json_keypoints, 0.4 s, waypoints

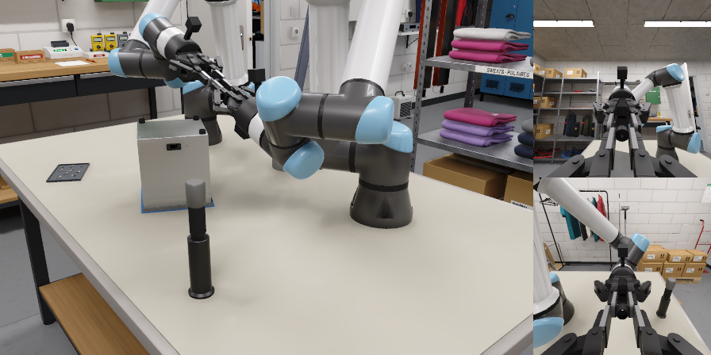R 378 178 1100, 0 94 -33, 100 1 1, 27. L 379 226 1082, 0 -94 34, -100 0 0, 16. Camera 964 1124 1275, -58 -74 -35, -79 62 0
{"right": {"points": [378.7, 64.5, 1139.6, 354.6, 177.5, 1099.4, 402.0, 177.7, 1099.7]}, "left": {"points": [379.1, 338.8, 1041.0, 360.8, 225.9, 1081.5, 396.6, 225.8, 1081.6]}}

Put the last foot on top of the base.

{"right": {"points": [378.4, 64.1, 1139.8, 367.8, 177.2, 1099.8, 388.2, 177.3, 1099.9]}, "left": {"points": [379.5, 338.3, 1041.0, 369.1, 225.4, 1081.6, 389.1, 225.3, 1081.6]}}
